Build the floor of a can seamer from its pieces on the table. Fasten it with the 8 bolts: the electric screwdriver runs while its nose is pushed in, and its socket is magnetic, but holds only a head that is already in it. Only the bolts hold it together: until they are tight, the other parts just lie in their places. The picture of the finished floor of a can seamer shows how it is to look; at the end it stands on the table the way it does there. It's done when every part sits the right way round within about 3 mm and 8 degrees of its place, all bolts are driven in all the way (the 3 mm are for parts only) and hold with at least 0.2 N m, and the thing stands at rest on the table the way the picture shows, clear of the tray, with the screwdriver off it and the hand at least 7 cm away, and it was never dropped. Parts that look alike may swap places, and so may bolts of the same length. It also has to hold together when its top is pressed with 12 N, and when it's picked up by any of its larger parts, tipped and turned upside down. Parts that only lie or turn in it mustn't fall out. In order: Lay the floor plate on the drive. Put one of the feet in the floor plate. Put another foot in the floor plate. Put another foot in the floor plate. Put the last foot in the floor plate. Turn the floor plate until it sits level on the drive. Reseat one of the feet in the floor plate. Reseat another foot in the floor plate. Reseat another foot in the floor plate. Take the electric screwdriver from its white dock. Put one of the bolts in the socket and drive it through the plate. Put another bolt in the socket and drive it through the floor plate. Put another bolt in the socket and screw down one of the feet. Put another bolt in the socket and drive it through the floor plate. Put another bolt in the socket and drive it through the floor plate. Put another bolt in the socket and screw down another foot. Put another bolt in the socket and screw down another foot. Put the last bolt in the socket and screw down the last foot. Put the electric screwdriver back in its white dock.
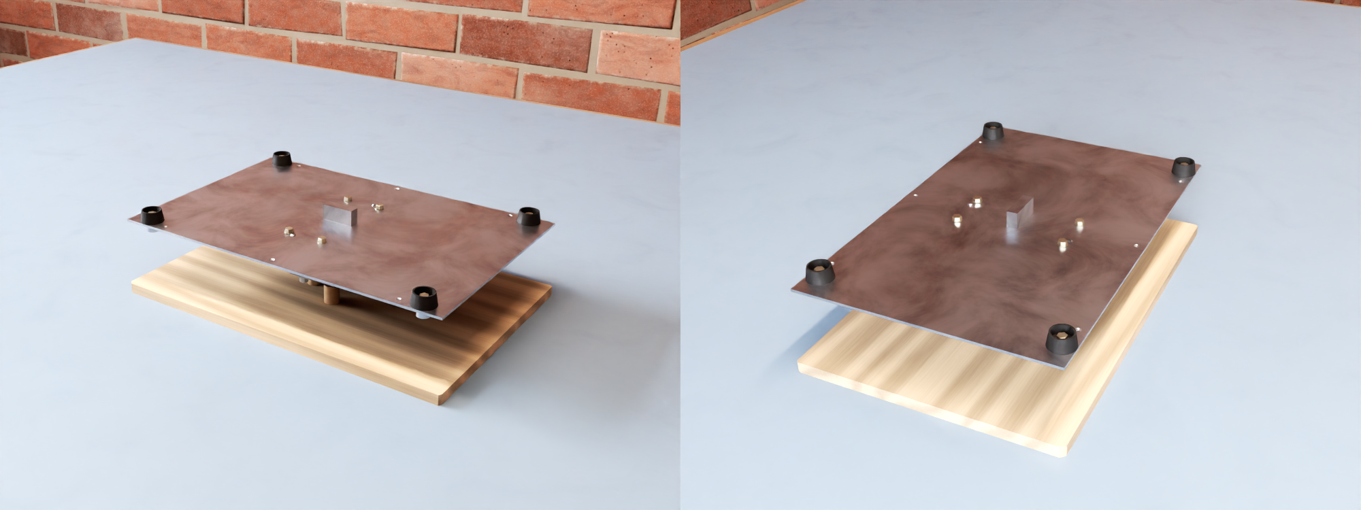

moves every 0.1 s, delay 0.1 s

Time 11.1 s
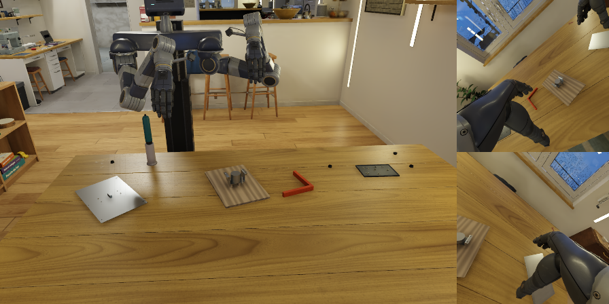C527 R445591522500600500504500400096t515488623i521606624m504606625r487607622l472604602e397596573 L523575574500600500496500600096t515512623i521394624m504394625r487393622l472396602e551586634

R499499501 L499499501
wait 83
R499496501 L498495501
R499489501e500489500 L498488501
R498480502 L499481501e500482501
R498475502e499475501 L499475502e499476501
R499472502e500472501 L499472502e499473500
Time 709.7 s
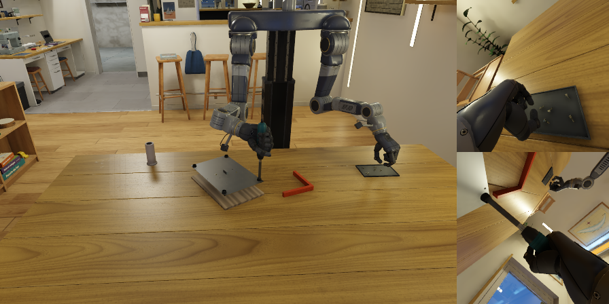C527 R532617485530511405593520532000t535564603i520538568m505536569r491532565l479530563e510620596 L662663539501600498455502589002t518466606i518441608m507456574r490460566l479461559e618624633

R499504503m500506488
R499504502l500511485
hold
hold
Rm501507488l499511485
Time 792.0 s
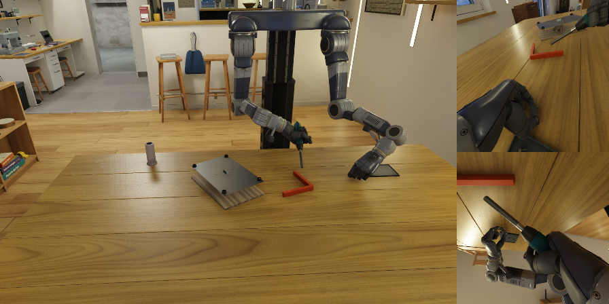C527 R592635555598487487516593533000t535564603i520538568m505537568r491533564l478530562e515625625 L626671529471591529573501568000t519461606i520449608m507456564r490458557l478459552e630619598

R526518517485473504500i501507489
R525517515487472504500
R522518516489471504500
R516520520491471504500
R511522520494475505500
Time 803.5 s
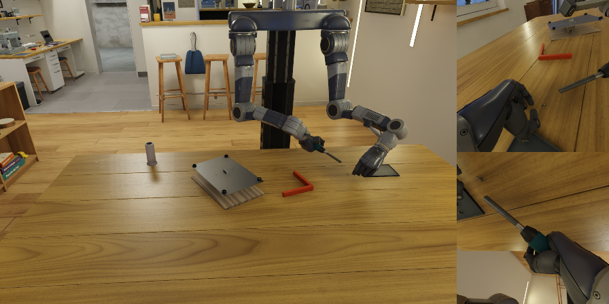C527 R605648575579502561492599506000t535564603i520538568m506537568r491533564l478530562e517623604 L629666529469591526564500577002t518466606i518441608m506457574r490460566l479461560e629620601

Rr498510486 L491504504
L488507506
Rm499506490 L489509506
L492509504
L496508502
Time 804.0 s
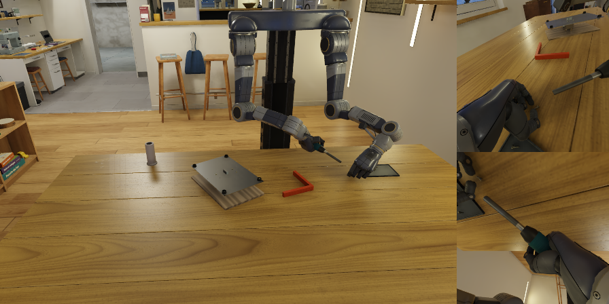C527 R605648575579502561492599506000t535564603i520538568m505537568r490533564l478530562e517623604 L625670531469592526564500577002t518466606i518441608m506457574r490460566l479461560e627622604

L498507501
hold
Rr499510486 L499503501500500500500
R500499500
Lt499496501i500504501
Rm500506489
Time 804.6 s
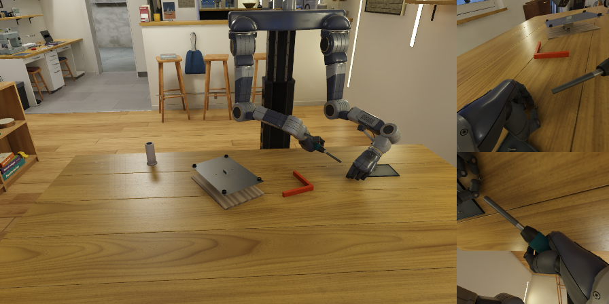C527 R605648575579502561492599506000t535564603i520538568m505537568r490533564l478530562e517623604 L624671531469591525564501577001t518465606i519442608m506457574r490460566l479461560e627621604

Li500504501
Rr500510486 Lt500498500i501505500
L500503503i501505500
Rm501507490 Lt499498501i500504500
L500501502t499500500i500502499m500499499r500500499
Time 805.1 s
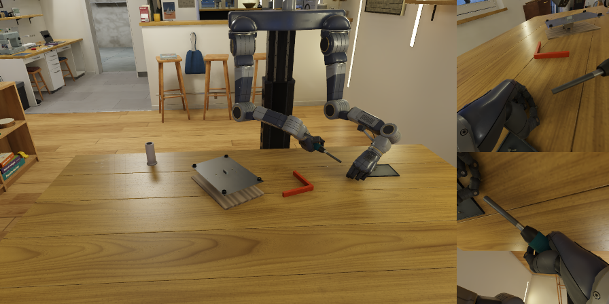C527 R605648575579502561492599506000t535564603i520538568m505536568r491533564l478530562e517623604 L624671530468592525564501577000t518461606i520448608m506457574r490460566l479461560e627622604

L500499502t500498499i500503498m501500497r500500497l500500497
L500496502t500498498
L500492501t501497498i501504498m500500497r500500497
L500491501m500500497r500500497l501500498
Rr499509486 L499494501m500500497r500500497l501499498
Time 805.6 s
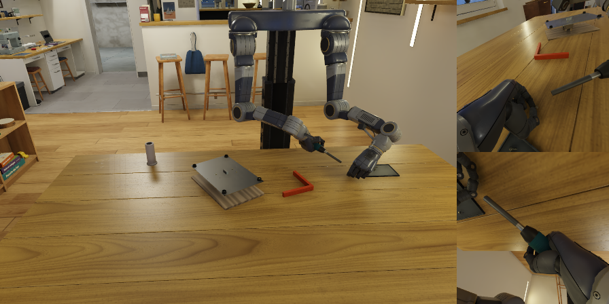C527 R605648575579502561492599506000t535564603i520538568m506537568r491533564l478530562e517623604 L624668531469591526564501577000t518461606i520449607m506457570r490460562l479461557e627622605

Rm500506490 Lm500500497r500500497l501499498
Lt500496498m500500497r500500497l500500498
Lm500500497r500499498l500500498
Ri500507489 Lm500500497r500499498l500500498
Rm499507490 Lm500499498
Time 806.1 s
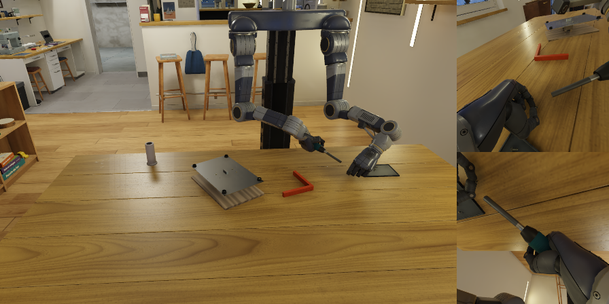C527 R605648575579502561492599506000t535564603i520538568m506537568r491533564l478530562e517623604 L624668531469591526564501577000t518461606i520449608m507457565r491459558l479460553e627622605

Lm500499498r499499499l500499499
L501499499500504500500r499499499
Rr499509486 L504498496500509500500
R502504498 L505500495500510500500r500499499
R507512493 L502506497500506500500r500499499
R509516490m500506489 L500509500
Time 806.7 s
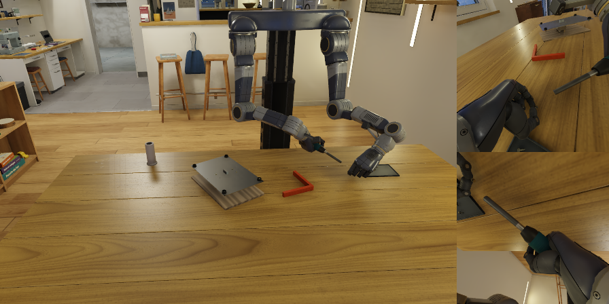C527 R605650574579502561492599507000t535564603i520538568m505537568r491533564l478530562e518622602 L626668529472591529572500569000t518461606i520449608m506456564r490458557l479459552e630619599

R509516490 L500507501
R507515492i501506489 L500503501
R505512495
R503508496
R502505497
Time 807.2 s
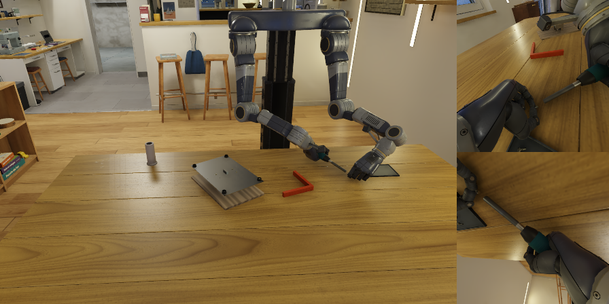C527 R610658570579502561492599507000t535564603i520538568m505536568r491533564l478530562e521620596 L626671529472591529573501569000t518461606i520449607m506456564r490458557l479459552e630619598

R501502499
R501500500499500501500m501507490
R500500501
hold
hold
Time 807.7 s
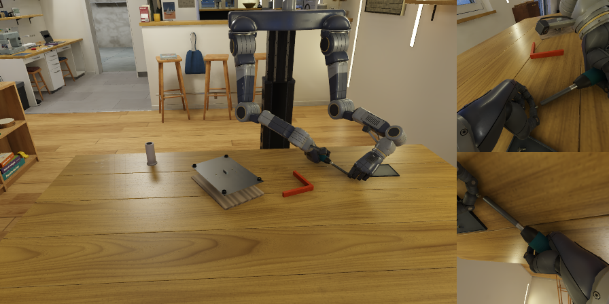C527 R610659569579503561492600506000t535564603i520538568m505536568r491533564l478530562e521620596 L626671529472591529573500569000t518461606i520449607m506456564r490458557l479459552e630619598

hold
hold
hold
hold
Ri501507489
Rm500506489
hold
hold
hold
Rm499507490
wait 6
Rm500507490
hold
hold
hold
hold
Rm501506490
hold
Ri501507490
hold
hold
hold
hold
hold
Rm500507490 Li500503499
hold
R502499500 Lt501491495i501508495m500500501r500500501
R505498499 Lt502485491i503513491
R506498498 Lt502482489i503515489r500499500
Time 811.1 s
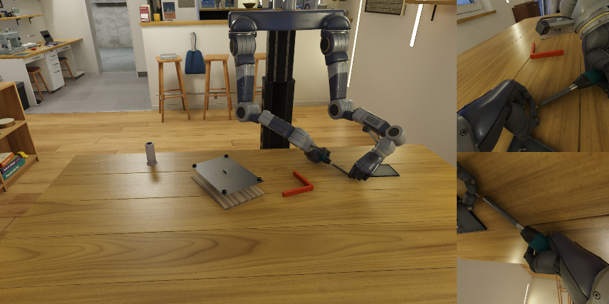C527 R611659569579503561492600506000t535564603i520538568m506537568r491533564l478530562e522620595 L626671529472591529573500569000t518461606i520449607m506456564r490458557l479459552e630619598

R504499498m499506489 Li503516489m500500499r500499499l500499499
R502499498 Lt502482488
R501499498 Lr500500499
R501500499l500511486 Lm500499499
R502501499 L499501501
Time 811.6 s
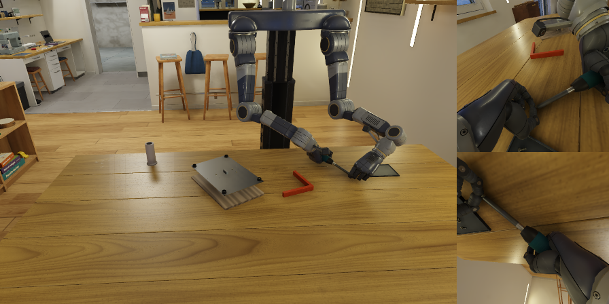C527 R613659568579503561492599506000t535564603i520538568m505536568r491533564l478530562e523619593 L626671529472591529573501569000t518461606i519449608m507456564r490457556l478458551e630619598

R503501497
R504501496
R504501496m500507490
R503501497
Rl500509486 L498501503
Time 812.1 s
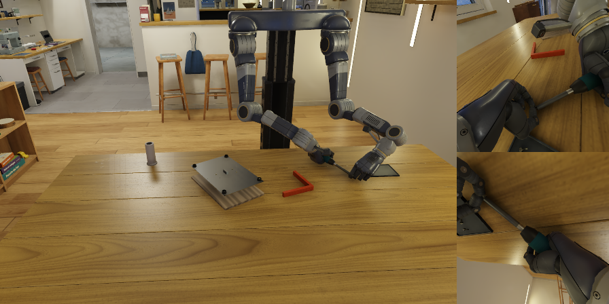C527 R614660567580503561492600505000t535564603i520538568m505536568r491533564l479531562e523619592 L626671528472592529572501569000t517461606i519449608m507455563r490457556l478458551e631619598

Rl499509486 Li504516488
R499499500m501507490
R496498501
R496497501
R497498501i501506489
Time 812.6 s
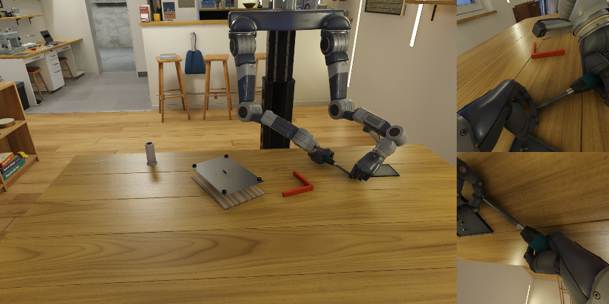C527 R614659567580504560492600505000t535564603i520538568m506537568r491533564l478531562e523619593 L626671528472591529573501569000t517461606i519449608m507455563r490457556l478458551e630619598

hold
R499499502
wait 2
R499499501
Rl500509486
Rm500506490
hold
Lt503482488
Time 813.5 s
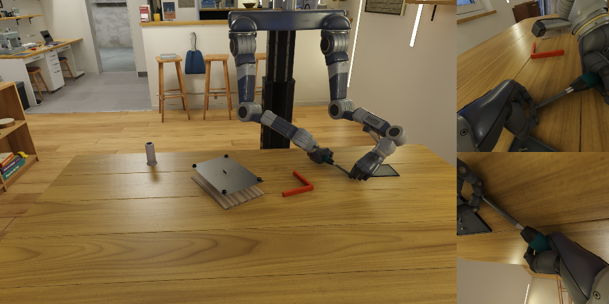C527 R613659567579503561492600506000t535564603i520538568m506536568r491533564l479531562e523619593 L626671529472591529573501569000t517461606i519449608m507455563r490457556l478458551e630619598

R499499501
R497499503m499507490
R495498504
R494498505
R494498504501499501500i501507490
R495499503
R497500503 L499502502
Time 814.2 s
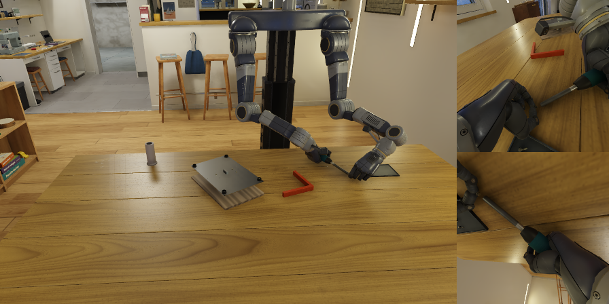C527 R611658569579503562491599507000t535564603i520538568m505537568r491533564l478531562e521620595 L626671529472591529573501569000t517461606i519449608m507455563r490457556l478458551e630619598

hold
R499500501
Rm500506489
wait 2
Rm501507490
hold
Ri500507490
Rl499508486
hold
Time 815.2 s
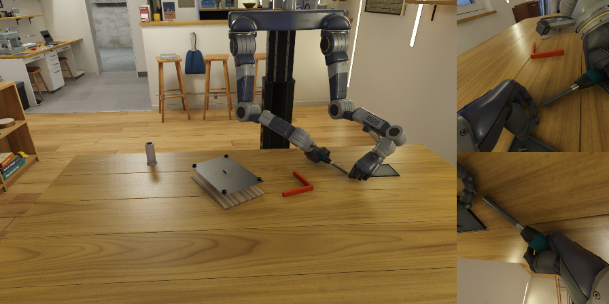C527 R610659569578503562491599506000t535564603i520538568m506537568r491533564l478531562e521620595 L626671529472591529573501569000t517461606i519449608m507455563r490457556l478458551e630619598

hold
hold
Rl500509488
Rm500506489
hold
Ri501506489
hold
hold
Rl500510488
Rl500510489
hold
hold
Rm500506489
hold
Ri501506489
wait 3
R501499500l500510489
R504498498
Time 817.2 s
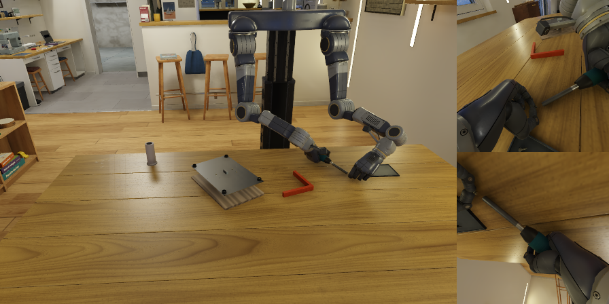C527 R611659569579503562491599506000t535564603i520538568m505537568r491533564l479530561e521620595 L626671529472591529573501569000t517461606i519449608m507455563r490457556l478458551e630619598

R505498496
R504499496 L499501502
R502500498
R501500499
R501500499
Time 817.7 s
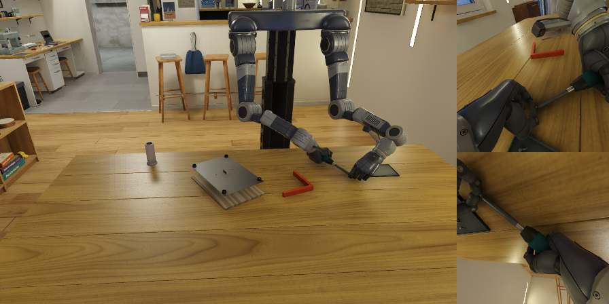C527 R613659567579503562491599507000t535564603i520538568m505537568r491533564l479530561e523619593 L626671529472591529573501569000t517461606i519449608m507455563r490457556l478458551e630619598

R502500499
R503501498
R504502497 Li504516489
R504502496
R503501497l500509489 L498501502
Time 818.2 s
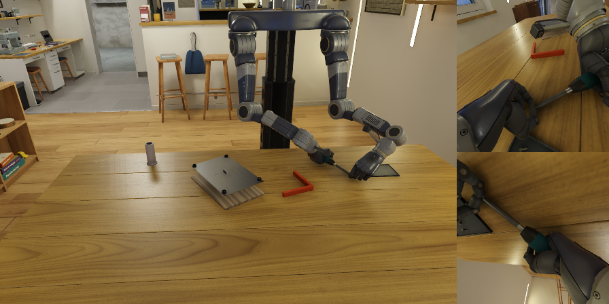C527 R614659566579503561491599506000t535564603i520538568m505537568r491533564l479531561e524618591 L627670528472592529572501569000t517461606i519449608m507455563r490457556l478458551e631619598

Lt504482487
R501500500r500509486 L497502504500501500500
R499499501 L497501504
R497498503 L497502504
R496497503
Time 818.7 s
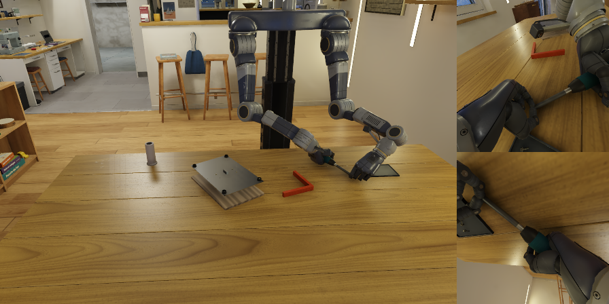C527 R614659566579504561491599506000t535564603i520538568m505537568r491533564l479531561e523618592 L627670528472592529573501569000t518461606i519449608m507455563r490457556l478458551e631619598

R497498503l499509490
R498498502 L498501503
hold
L499501502
R499499502
hold
Rl500509489
hold
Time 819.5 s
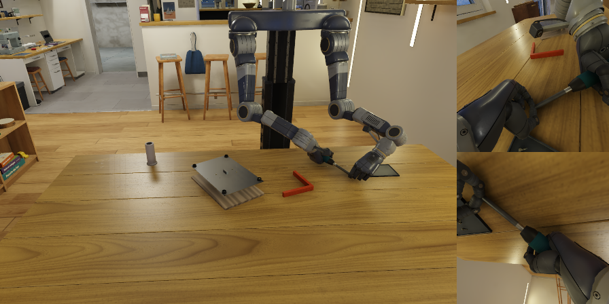C527 R613659567579503562491599507000t535564603i520538568m505537568r491533564l479531561e523618592 L626671529472591529573501568000t518461606i519449608m507455563r490457556l478458551e630619598

hold
Rr499509486
hold
hold
hold
hold
hold
Rl500509488
hold
hold
Rl499509489
Lt503482487
Rr499509485
hold
hold
Rl500509489
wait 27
Rl500510489
hold
hold
hold
Li503515489
hold
hold
Lt503483488i503515490
Lt502485490i502512492
Lt502488492i502510494m500501501
Lt502491494i501507496m500501502r500500501l501501501
Rl500509490 Lt501494496i500504498m500501503r500501502l501501502
